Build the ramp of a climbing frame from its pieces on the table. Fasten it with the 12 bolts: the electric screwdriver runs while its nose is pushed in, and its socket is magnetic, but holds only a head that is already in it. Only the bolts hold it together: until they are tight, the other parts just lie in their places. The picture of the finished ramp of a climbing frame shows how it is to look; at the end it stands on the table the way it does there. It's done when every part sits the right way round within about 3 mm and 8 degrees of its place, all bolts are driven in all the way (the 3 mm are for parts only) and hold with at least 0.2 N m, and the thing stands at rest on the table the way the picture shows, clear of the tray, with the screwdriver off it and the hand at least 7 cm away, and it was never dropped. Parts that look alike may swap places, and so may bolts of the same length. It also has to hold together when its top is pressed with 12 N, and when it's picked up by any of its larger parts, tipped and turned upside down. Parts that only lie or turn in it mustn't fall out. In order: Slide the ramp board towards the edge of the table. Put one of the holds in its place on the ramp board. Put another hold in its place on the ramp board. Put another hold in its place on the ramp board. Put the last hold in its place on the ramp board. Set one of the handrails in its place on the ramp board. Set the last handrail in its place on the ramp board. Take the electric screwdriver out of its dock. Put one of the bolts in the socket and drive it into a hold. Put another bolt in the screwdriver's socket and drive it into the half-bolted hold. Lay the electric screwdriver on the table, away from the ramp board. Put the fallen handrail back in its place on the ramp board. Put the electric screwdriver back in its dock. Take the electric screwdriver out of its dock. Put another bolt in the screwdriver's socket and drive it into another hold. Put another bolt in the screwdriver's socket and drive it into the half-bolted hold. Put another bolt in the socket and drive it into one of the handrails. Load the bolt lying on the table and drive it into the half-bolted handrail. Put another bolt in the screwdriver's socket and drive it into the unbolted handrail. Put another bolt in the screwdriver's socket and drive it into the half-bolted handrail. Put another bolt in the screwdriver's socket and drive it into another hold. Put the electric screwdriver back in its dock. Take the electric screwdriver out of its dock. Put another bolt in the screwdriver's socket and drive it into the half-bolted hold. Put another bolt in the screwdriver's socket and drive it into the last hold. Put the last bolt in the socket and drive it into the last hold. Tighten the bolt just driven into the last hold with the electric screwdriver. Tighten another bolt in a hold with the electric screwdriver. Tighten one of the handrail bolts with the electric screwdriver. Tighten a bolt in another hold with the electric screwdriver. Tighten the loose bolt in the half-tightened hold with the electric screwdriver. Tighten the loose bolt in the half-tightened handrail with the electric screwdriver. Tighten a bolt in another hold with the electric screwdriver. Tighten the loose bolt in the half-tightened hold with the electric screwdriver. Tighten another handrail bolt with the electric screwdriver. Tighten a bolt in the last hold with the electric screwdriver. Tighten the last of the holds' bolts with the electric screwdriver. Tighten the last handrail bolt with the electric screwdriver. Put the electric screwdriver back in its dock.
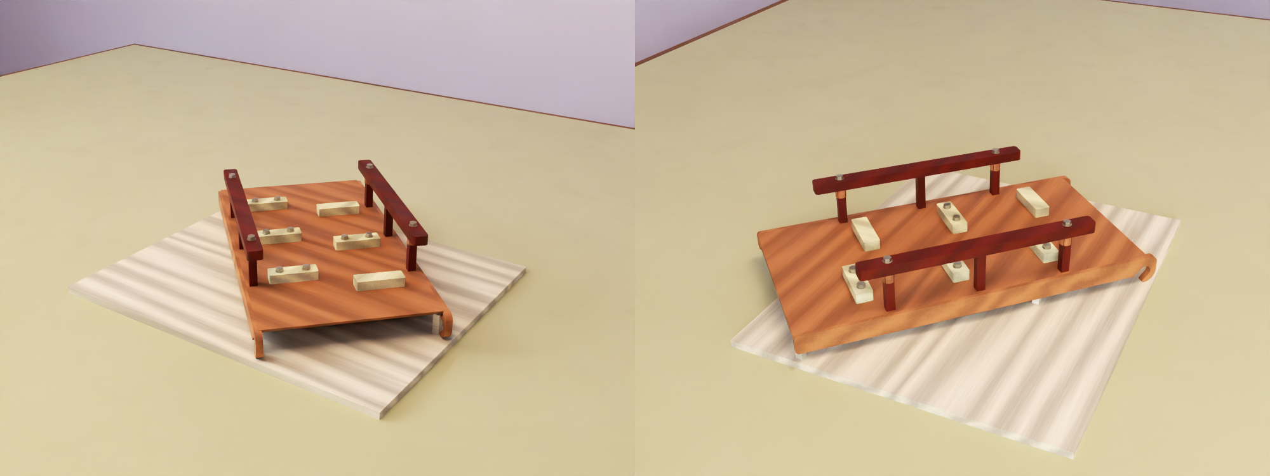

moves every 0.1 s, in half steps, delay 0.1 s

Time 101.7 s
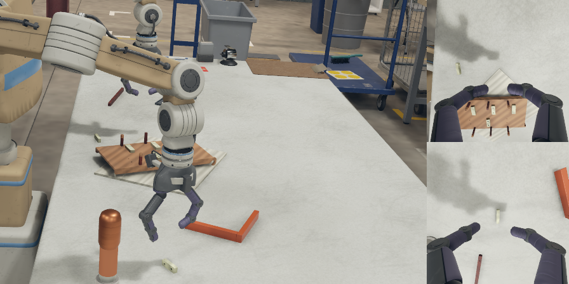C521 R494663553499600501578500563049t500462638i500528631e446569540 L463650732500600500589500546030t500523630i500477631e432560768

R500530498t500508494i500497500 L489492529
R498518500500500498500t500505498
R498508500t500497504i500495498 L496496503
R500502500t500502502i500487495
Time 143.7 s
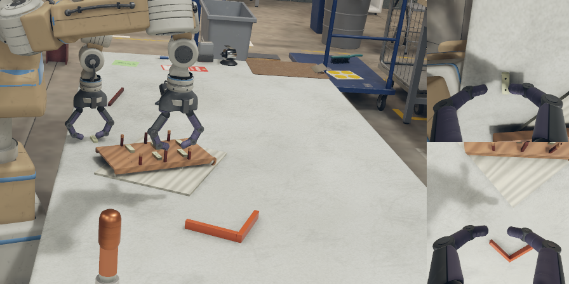C521 R491649629500600500589500546030t500476630i500523631e483559581 L429680712501600500591499542033t500525630i500475631e417581755

L498496502
L505494505
L511492506
L516492509
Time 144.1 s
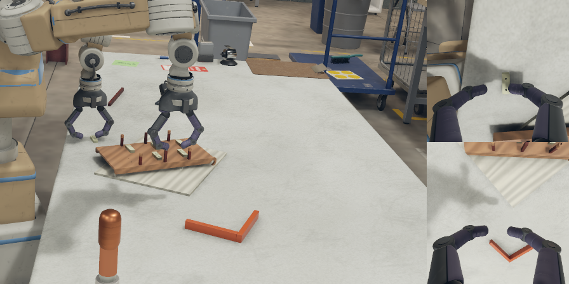C521 R491649629500600500589500546030t500476630i500523631e483559581 L430680712500600500591500542033t500525630i500475631e417581755

L514494510
hold
hold
hold
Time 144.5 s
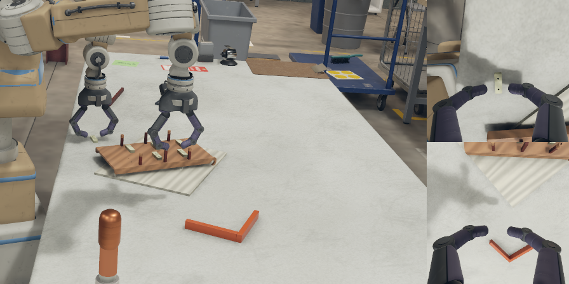C521 R491649629500600500589500546030t500476630i500523631e483559581 L432679713500600500591500542033t500525630i500475631e417580755

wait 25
L498500500t500495500i500505500
L498506500t500498499i500503499
L496514501500502500500t500497498i500506498
L496516503t500496498i500507497
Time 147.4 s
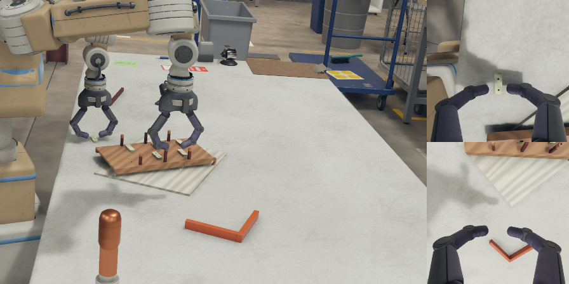C521 R491649629500600500589500546030t500476630i500523631e483559581 L432680713500600500591500542028t500522630i500478630e417581755

L498514502
Lt500497499i500505498
Lt500497499i500504499
Lt500502502i500498503
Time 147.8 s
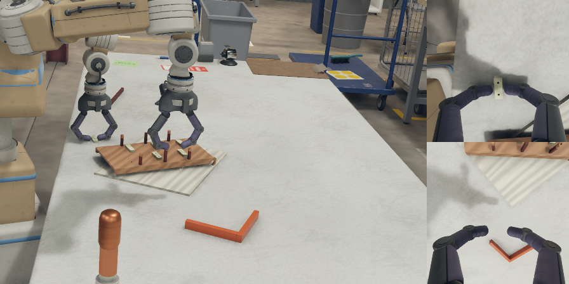C521 R491649629500600500589500546030t500476630i500523631e483559581 L432683713500600500591500541017t500518628i500485627e417583755

Lt500502502i500498503
Lt500499501i500502501
Lt500496499i500506498
Lt500495498i500507497
Lt500496499i500506498
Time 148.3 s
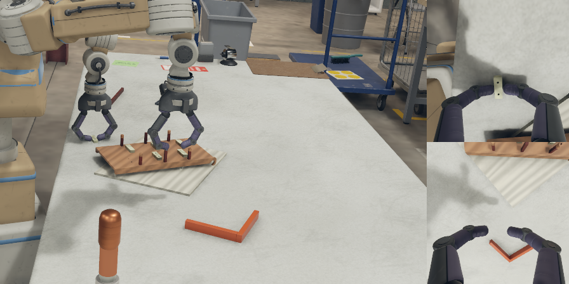C521 R491649629500600500589500546030t500476630i500523631e483559581 L432683713500600500591500541012t500516629i500488628e417583755

L498500500t500496499
Li500504499
Li500505499
L496500499t500497499
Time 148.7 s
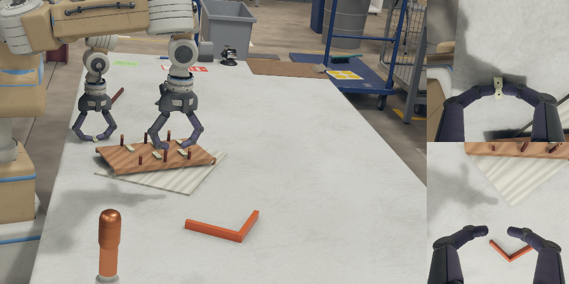C521 R491649629500600500589500546030t500476630i500523631e483559581 L432683714500600500591500541009t500514628i500489628e417583755

Lt500496499i500506498
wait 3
L496496501
L496492501
L498490500
L498484500t500495498i500507497
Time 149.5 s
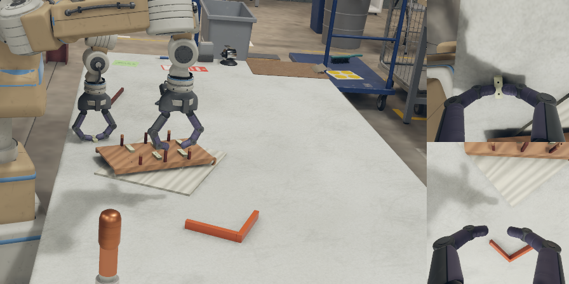C521 R491649629500600500589500546030t500476630i500523631e483559581 L432682713500600500591500541008t500514629i500489629e417583755

L498472500
L498454500e499462504
L498436500
L500422500
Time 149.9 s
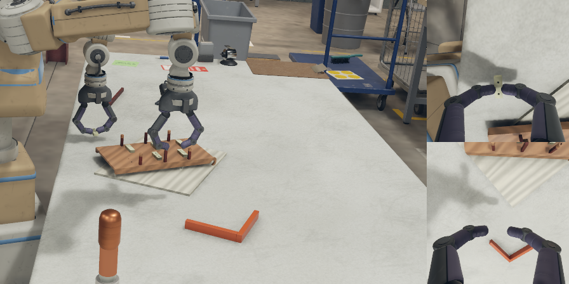C521 R491649629500600500589500546030t500476630i500523631e483559581 L432677713500600500591499541008t500514629i500489630e417579756

L498420500t500496498
L498424500
L496442503
L496464501
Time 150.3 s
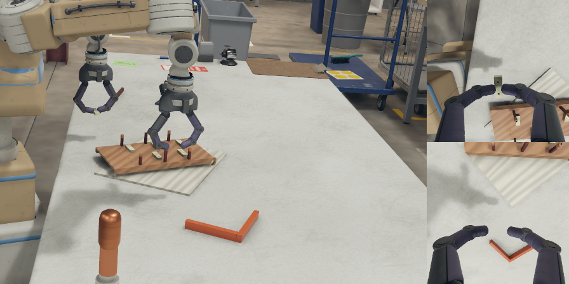C521 R491649629500600500589500546030t500476630i500523631e483559581 L433660713501600500591499541008t500514629i500489630e415567757

L496484501
hold
hold
hold
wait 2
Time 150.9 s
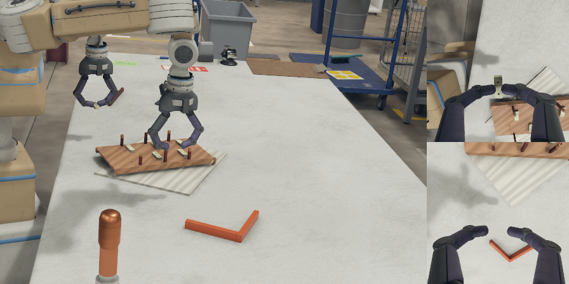C521 R491649629500600500589500546030t500476630i500523631e483559581 L432657714500600500591500541008t500514629i500489630e414564758

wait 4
Lt500496499
Li500507496
hold
R496496501 Lt500496498
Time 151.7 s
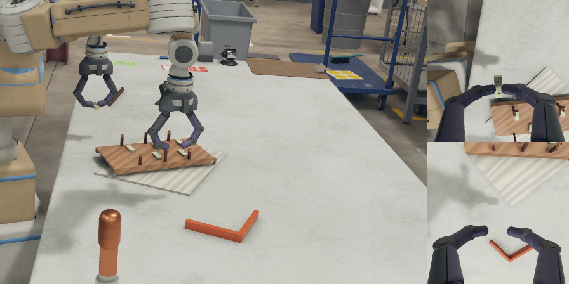C521 R491649629500600500589500546030t500476630i500523631e483559581 L432657714500600500591500541008t500514630i500489630e414564758

R496492501
R498476500
R498456500e490464502
R498434500
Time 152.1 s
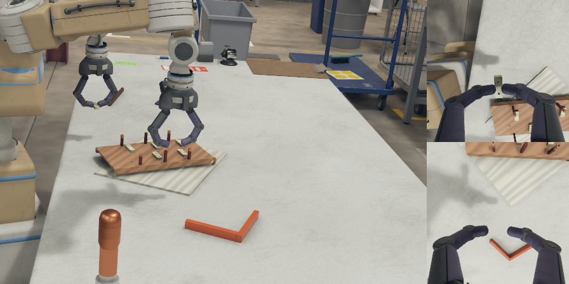C521 R491646629500600500589500546030t500476630i500523631e483558580 L432657714500600500591500541008t500514630i500489629e414564758

R496418501e476436501
R498418498
R498428500e478452502
R498454500
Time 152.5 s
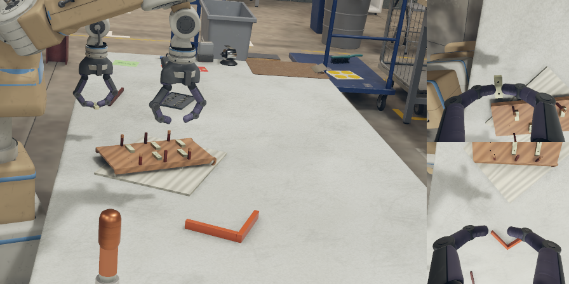C521 R491631629500600501589499546030t500476630i500523631e478547579 L432657714500600500591500541008t500514630i500489629e414564758

R498474500e491478508
hold
hold
hold
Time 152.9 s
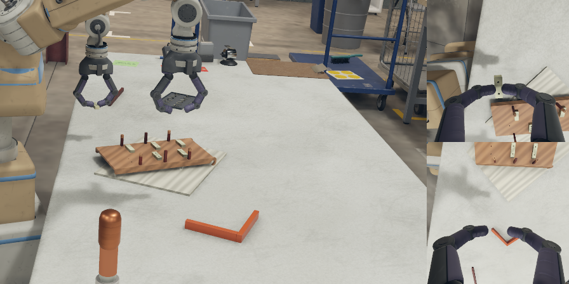C521 R491627629500600500589500546030t500476630i500523631e476542579 L432657714500600500591500541008t500514630i500489629e414564758

R496496501
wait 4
B499498500
B497492498
B494482496
B491472494
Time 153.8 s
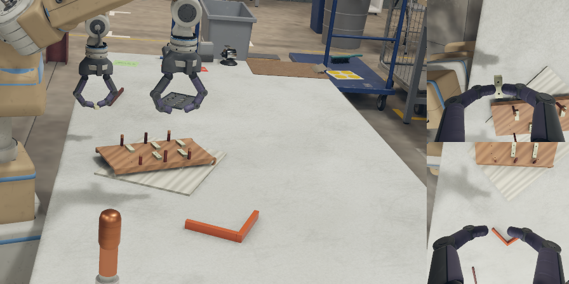C521 R491626628500600500589500546030t500476630i500523631e476542578 L432658713500600500591500541008t500514630i500489629e415564756

B487462491
B485455489
B483449488
B481444487
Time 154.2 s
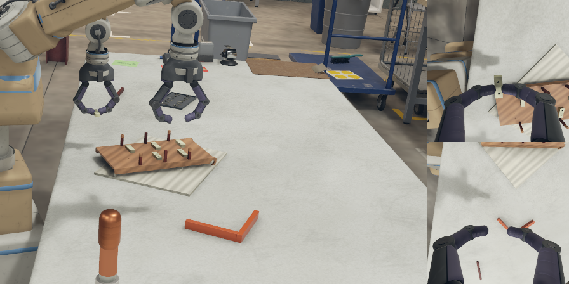C521 R492626610500600500590500544030t500476630i500523631e476542560 L436657696500600500592500539008t500514630i500489629e419564740

Lt500495497i500507497 B480441487
B480442487
B480443487
B481447487
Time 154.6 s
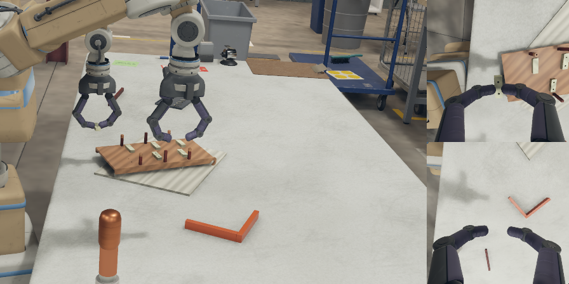C521 R494627581500600500591500541030t500476630i500523631e475542532 L440657669500600500594500535008t500514630i500489630e425564714

B484452489
B486459491
B489468493
B493478495
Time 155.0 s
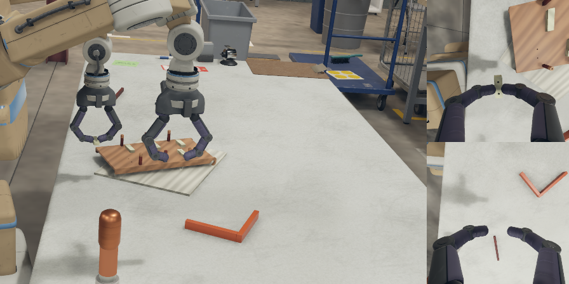C521 R494627556500600500593500538030t500476630i500523631e474542509 L443657646500600500595500532008t500514630i500489630e429564692

B496488497
B498493498
B497489497
B495478496
